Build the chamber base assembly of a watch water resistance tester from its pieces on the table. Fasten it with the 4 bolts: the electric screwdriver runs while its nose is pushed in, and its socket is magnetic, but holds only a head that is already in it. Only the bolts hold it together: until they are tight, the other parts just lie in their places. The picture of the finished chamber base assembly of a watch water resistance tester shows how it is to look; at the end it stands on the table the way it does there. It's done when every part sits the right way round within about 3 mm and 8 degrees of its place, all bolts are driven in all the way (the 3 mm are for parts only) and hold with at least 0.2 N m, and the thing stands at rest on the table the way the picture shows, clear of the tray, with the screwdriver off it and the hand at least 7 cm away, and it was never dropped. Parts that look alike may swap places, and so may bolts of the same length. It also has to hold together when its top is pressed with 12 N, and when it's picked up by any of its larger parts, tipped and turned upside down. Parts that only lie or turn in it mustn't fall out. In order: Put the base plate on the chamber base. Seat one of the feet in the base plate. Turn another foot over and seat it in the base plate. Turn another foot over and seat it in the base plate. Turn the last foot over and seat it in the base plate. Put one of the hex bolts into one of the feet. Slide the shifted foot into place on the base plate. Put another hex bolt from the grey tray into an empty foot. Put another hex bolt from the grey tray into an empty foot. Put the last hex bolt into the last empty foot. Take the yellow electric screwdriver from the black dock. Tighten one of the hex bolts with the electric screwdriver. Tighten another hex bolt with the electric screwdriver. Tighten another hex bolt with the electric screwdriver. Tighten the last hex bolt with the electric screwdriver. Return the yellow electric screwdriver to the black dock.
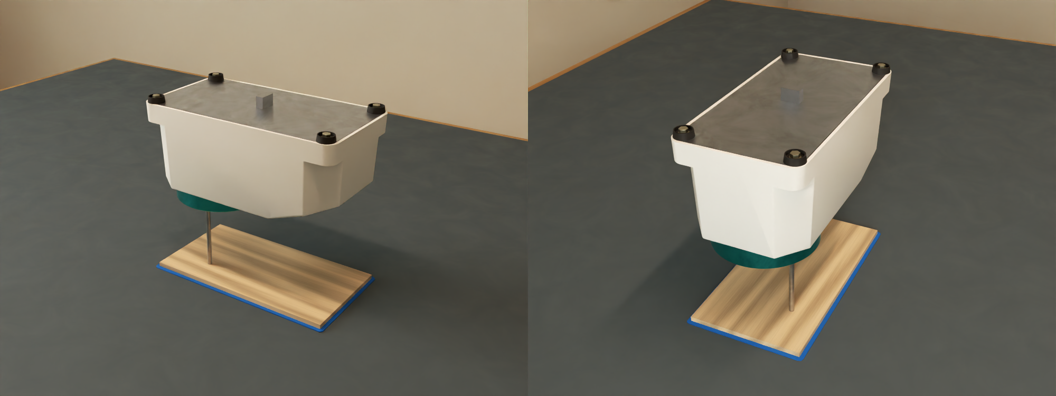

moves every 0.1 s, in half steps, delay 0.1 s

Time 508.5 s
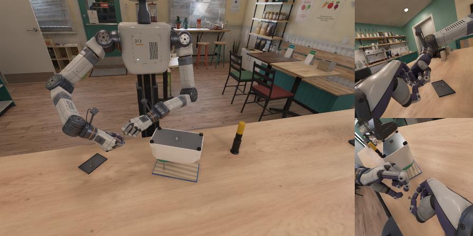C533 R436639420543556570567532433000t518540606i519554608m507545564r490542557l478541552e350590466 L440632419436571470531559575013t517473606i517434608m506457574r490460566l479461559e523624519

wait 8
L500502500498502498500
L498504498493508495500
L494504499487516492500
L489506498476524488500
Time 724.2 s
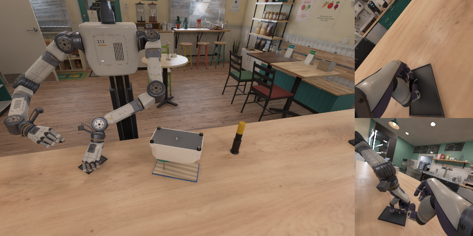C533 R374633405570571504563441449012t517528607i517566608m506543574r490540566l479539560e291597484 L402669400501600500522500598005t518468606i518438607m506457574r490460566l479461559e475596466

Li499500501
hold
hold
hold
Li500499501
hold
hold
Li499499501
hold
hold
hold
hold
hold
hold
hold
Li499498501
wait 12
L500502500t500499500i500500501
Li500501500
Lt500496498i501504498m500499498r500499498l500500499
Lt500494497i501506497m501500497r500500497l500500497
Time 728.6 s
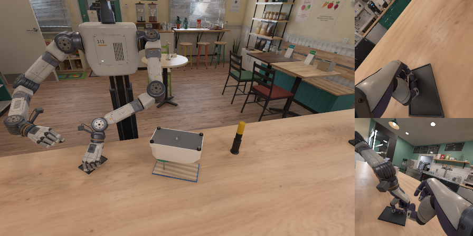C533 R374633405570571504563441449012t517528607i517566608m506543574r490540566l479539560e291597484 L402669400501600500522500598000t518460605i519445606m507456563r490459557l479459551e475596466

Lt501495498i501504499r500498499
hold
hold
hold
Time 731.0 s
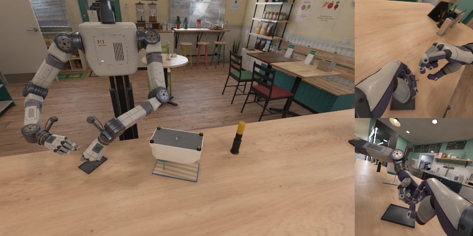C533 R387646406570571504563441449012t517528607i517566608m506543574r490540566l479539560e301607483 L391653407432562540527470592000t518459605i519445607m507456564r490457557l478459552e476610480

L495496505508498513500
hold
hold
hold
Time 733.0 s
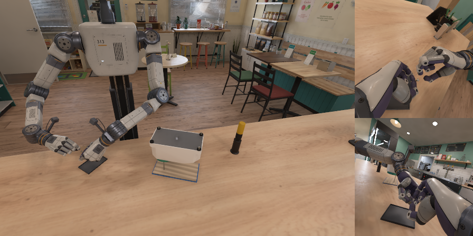C533 R388646406571570502562439451012t517528607i517566608m506543574r490540566l479539560e302608484 L390652408428556541527469591000t518459605i519445607m507456564r490458557l478459552e476610480

R514514500
R510510500496500501500
R506506499498500500500
R502504500
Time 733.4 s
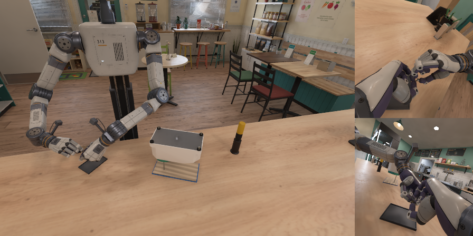C533 R391649406572570499562436455012t517528607i517566608m506543574r490540566l479539560e306611484 L391652408428556541527469591000t518459605i519445607m507456564r490458557l478459552e476610480

hold
hold
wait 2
Li501504498
hold
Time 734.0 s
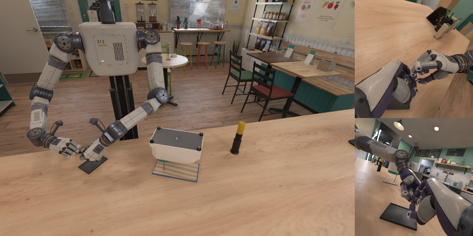C533 R391650406572570499562435455012t517528607i517566608m506543574r490540566l479539560e306611484 L391652408428556541527469591000t518459605i519445607m507456564r490458557l478459552e476610480

hold
hold
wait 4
Rt500505500i501495500
Lt501498499
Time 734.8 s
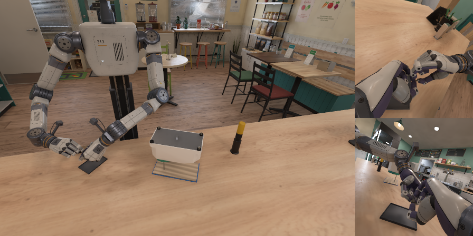C533 R391650406572570499562436455010t517529607i517565608m506543574r490540566l479539560e306611484 L391652408428556541527469591000t518459605i519446607m507455564r490458557l478459552e476610480

Ri501495500
Ri500495500
Rt500498500i500495500
Rt500496500i500495500
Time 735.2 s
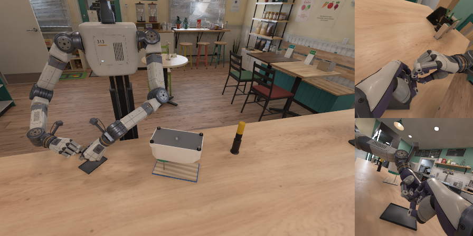C533 R391650406572570499562436455004t517533607i518559608m506543574r490540566l479539560e306611484 L391652408428556541527469591000t518460606i519446607m507455564r490458557l478459552e476610480

Ri501494500
Ri501494500
Rt500502499i500499499
Rt500506498i500498497m500500498r500500498l500501498
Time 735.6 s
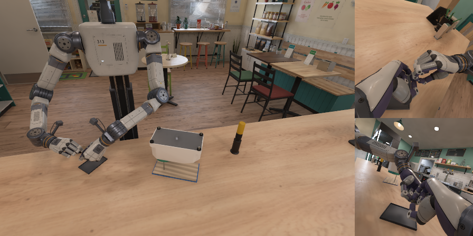C533 R391650406572570499562436455004t517529607i519553609m506543574r490540566l479539560e306611484 L391652408428556541527469591000t518460606i519446607m507455564r490458557l478459552e476610480

Rt501506498i501497497m500500497r500500497l500500497
Rm500500497r500500497
Rm500500497r500500497l501500497
Ri500497500m500500497r500500497 Lt500497499
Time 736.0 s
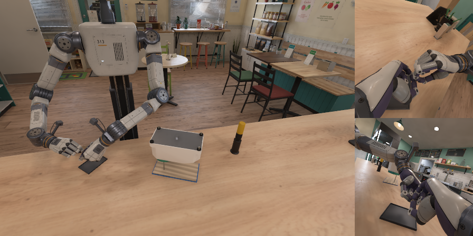C533 R391650406572570499562435455000t518534605i520552607m507543571r490540563l479539557e306611484 L391652408428556541527469591000t518460606i519446607m507455564r490458557l478459552e476610481

Rm500500497r500500497l501501498
Rt499501500i500497499m500500497r500500497l500501498
Rt499503499i500496498m500500497r500501498
Ri501496498m500500497r500501498l500501498
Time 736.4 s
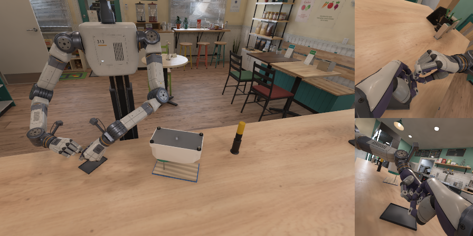C533 R391650406572570499562436455000t518535605i519551607m507543567r490540559l479540553e306611484 L391652408428556541527469591000t518460606i519446607m507455564r490458557l478459552e476610480

Rm500501498l500501499
Rr500501499
Rt500502500
Rr499501499 Lt500498499i500501499
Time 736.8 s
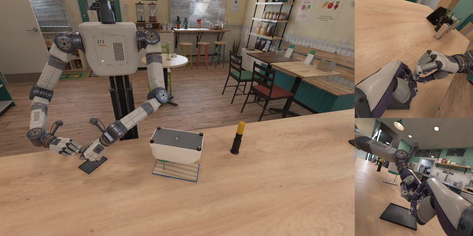C533 R391650406572570499562436455000t517536605i520551608m507544565r490542558l479541552e306611484 L391652408428556541527469591000t518460606i519446607m507455564r490458557l478459552e476610480

Lt501500500i500501500
Lt500502500i500498500
Rt501503499 Lt500505500i500496500
Lt499508501i499492500m500501503r500500502l500500502
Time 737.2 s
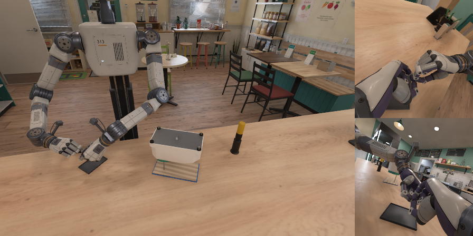C533 R391650406572570499562436455000t517535606i520551608m507544565r490542557l479541552e306611484 L391652408428556541527469591000t518461606i519445607m507455564r490458557l478459552e476610480

Ri500495498 Lt500506501m500501506l500501504
Lt500503500m500501507r500503504
Lm500500506r500503504l501502504
Rt501504499i501496497 Lr500502504
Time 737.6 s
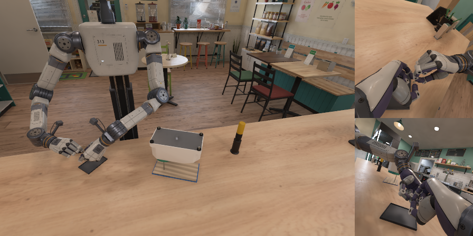C533 R391650406572570499562436455000t517535606i519550608m507544565r490542557l479541552e306611484 L390652408428556541527469591006t518468607i518438607m507457572r490460562l478460556e476610480

Lm500500502l501501503
Lr500500502
Lm500500501
Lr500499501
Lr500499501
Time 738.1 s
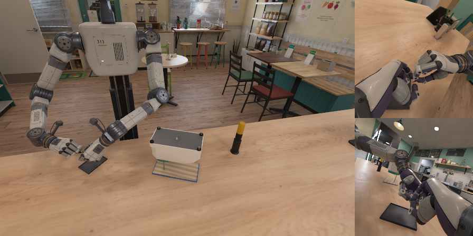C533 R391650406572570499562436455000t518535606i519551608m507544565r490542557l479541552e306611484 L390652408428556541527469591006t518468606i518438607m507457574r490460566l479461559e476610480

Lr500499501
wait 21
L502498500
R498496500 L506496497
R494492501e488490498 L509492494
R488490500 L515488494
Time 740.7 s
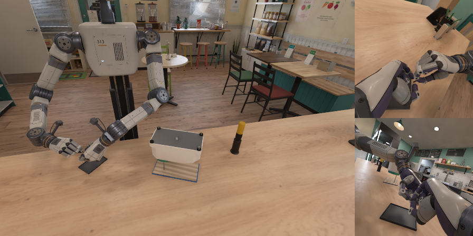C533 R390649406572570499562435455000t518535606i519551608m507544565r490542557l479541552e305611484 L391651407428556541528469591006t518468606i518438607m507457574r490460566l479461559e476610480

R486484500 L521478493
R486476500500500502500 L530468495e532490497
R488460500501498506500 L538456500498500500500
R490446500501498508500 L547444505496500501500
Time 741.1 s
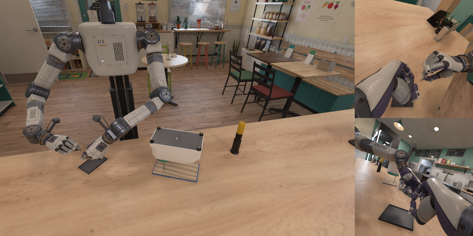C533 R387644406570571499563437456000t518535606i519551608m507544565r490542557l479541552e300607484 L397645406428557541527469591006t518468606i518438607m507457574r490460566l479461559e482608480

R498434498500496510500 L554430510494500501500
R510428498500496514500 L559422513494502501500
R530428495501494518500 L561420515494502501500
R548432495501494518500e482440434 L563416516494500501500
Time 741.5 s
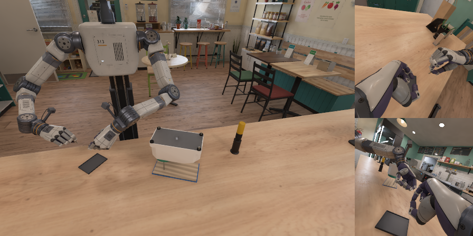C533 R388631406564577501570443457000t518535606i519551608m507544565r490542557l479541552e294599480 L408631408428558538527473592006t518468606i518438607m507457574r490460566l479461559e492607482

R567446489499494518500 L561418517494500503500
R583460487499494520500 L561418517494502503500
R597472487501494520500 L565422516494502501500
R603480486501496520500 L570428517494500501500
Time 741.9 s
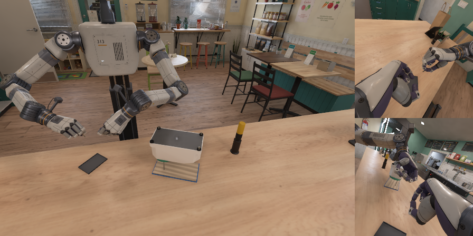C533 R405621403551586504580455461000t518535606i519551608m507544565r490542557l479541552e298590460 L423612412428560535528478594006t518468606i518438607m507457574r490460566l479461559e507601487

R607482485499496520500 L578442520494500501500
R609480485499494520500 L585458523494500501500
R609480485499494520500 L591474526494502501500
R609480487499496520500 L595486527494502501500
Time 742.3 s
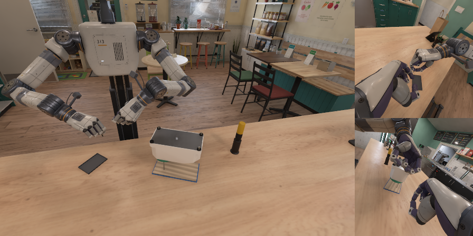C533 R425617400539592506587465464000t518535606i519551608m507544565r490542557l479541552e312590447 L438603416427561532527482595006t518468606i518438607m507457574r490460566l479461559e515598492

R609482487499496520500 L600492529492500501500
R607482487499494520500 L602498529492500501500
R607482487501494520500 L602500529494500501500e546478562
R609482487501494520500 L604502530494500501500
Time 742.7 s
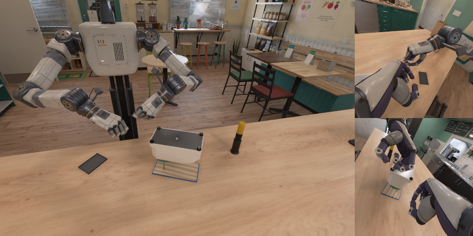C533 R447614397525597507592479468000t518535606i519551608m507544565r490542557l479541552e335588434 L459601422427562529527488595006t518468606i518438607m507457574r490460566l479461559e525594504

R605486485499496520500 L604504528494500501500
R599486486497496519500 L602508529494502501500
R583492489498496514500 L602510529494502501500
R566498492500496512500 L601510527494500501500
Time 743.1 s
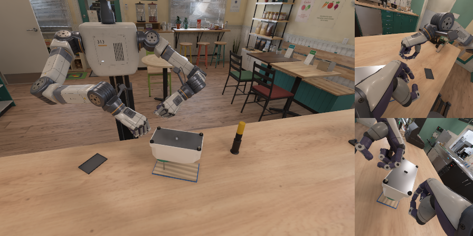C533 R470611394509599508596493471000t518535606i519551608m507544565r490542557l479541552e368577428 L483602429427563526528493596006t518468606i518438607m507457574r490460566l479461559e534589519

R546506495499498508500 L599512527494500501500
R530512497499498504500 L591514526494500501500
R514516498 L578512522494500499500
R506516497 L568510518496500499500
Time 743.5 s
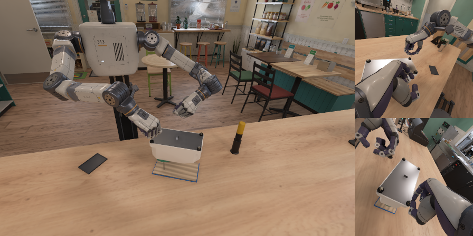C533 R477613394504600508596498473000t518535606i519551608m507544565r490542557l479541552e377575429 L501605434426564523527497596006t518468606i518438607m507457574r490460566l479461559e536587525

R502514498 L549508513498500500500
R500510500 L532506509
R498506500 L515502506
R498502500
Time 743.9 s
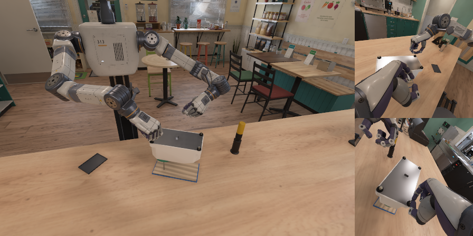C533 R478615393505600508596498473000t518535606i519551608m507544565r490542557l479541552e378575429 L510606436426564522527499596006t518468606i518438607m507457574r490460566l479461559e537585528

L500500500
hold
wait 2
L500500500498500500500
hold
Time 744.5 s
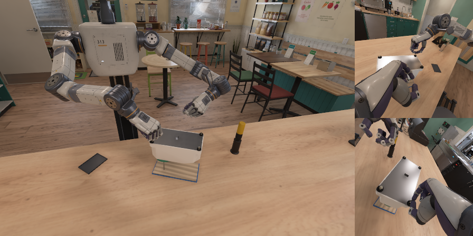C533 R477615393505600508596498473000t518535606i519551608m507544565r490542557l479541552e378576429 L511606436426564521527499596006t518468606i518438607m507457574r490460566l479461559e537585528

hold
hold
R500500500500500502500
hold
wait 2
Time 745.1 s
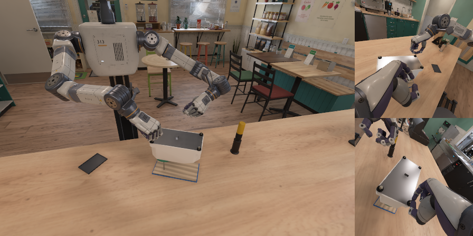C533 R477615393504600508596498473000t518535606i519551608m507544565r490542557l479541552e378575429 L511606436426564521527500596006t518468606i518438607m507457574r490460566l479461559e537585528

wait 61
R500502500
R500504498
R499506496
R501506496
R502506498
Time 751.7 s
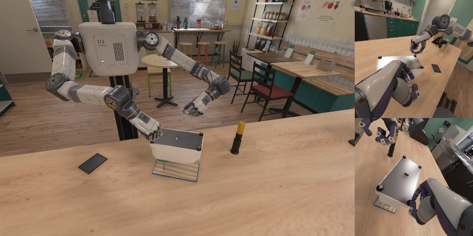C533 R477616393504600508596499473000t518535606i519551608m507544565r490542557l479541552e379575429 L511606436426564521527500596006t518468606i518438607m507457574r490460566l479461559e537585528

hold
hold
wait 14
R498500500
hold
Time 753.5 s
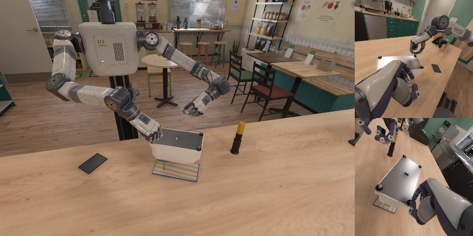C533 R477617393504600508596499473000t518535606i519551608m507544565r490542557l479541552e379576430 L511606436426564521527500596006t518468606i518438607m507457574r490460566l479461559e537585528

hold
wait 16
R500500502500500498500
hold
hold
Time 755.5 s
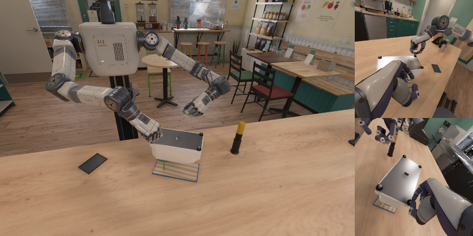C533 R477617393504600508596498473000t518535606i519551608m507544565r490542557l479541552e378576430 L511606436426564521527500596006t518468606i518438607m507457574r490460566l479461559e537585528

hold
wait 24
R500504500 L500504500
R500506500 L500506500
hold
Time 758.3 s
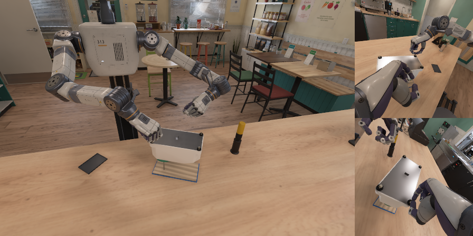C533 R477617393505600508596498473000t518535606i519551608m507544565r490542557l479541552e378576430 L511607436426564521527500596006t518468606i518438607m507457574r490460566l479461559e537586528

hold
hold
R500500500
hold
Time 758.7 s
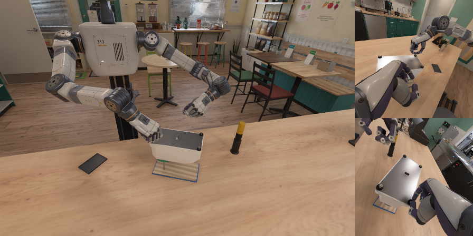C533 R477618393505600508596498473000t518535606i519551608m507544565r490542557l479541552e378577430 L511607436426564521527500596006t518468606i518438607m507457574r490460566l479461559e537586528

hold
hold
hold
hold
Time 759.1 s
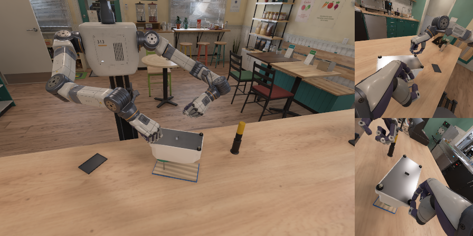C533 R477618393505600508596498473000t518535606i519551608m507544565r490542557l479541552e378577430 L511607436426564521527500596006t518468606i518438607m507457574r490460566l479461559e537586528

hold
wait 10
R500502500 L500502500
R500506500 L500506500
hold
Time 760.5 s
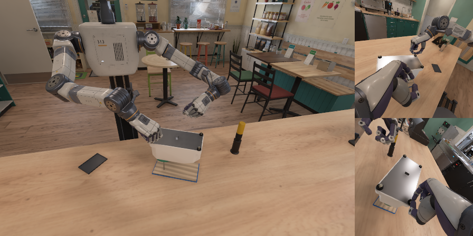C533 R477618393505600508596498473000t518535606i519551608m507544565r490542557l479541552e378577430 L511607436426564521527500596006t518468606i518438607m507457574r490460566l479461559e537586528

hold
hold
hold
hold
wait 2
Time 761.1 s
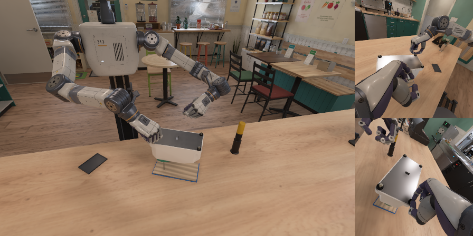C533 R477618393505600508596498473000t518535606i519551608m507544565r490542557l479541552e378577430 L511608436426564521527500596006t518468606i518438607m507457574r490460566l479461559e537586528

hold
hold
hold
hold
